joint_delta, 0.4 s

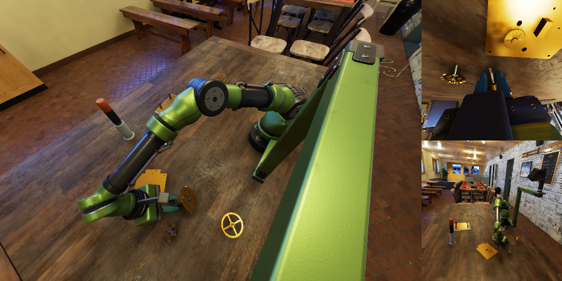R joints -53 63 27 57 -48 109 -9, 168 444 31, -30 -36 -88, 76 -65 0, 22. Camera 19 441 534, 30 -46 -83, -84 -55 0

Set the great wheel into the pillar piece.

R505501503522511470519501
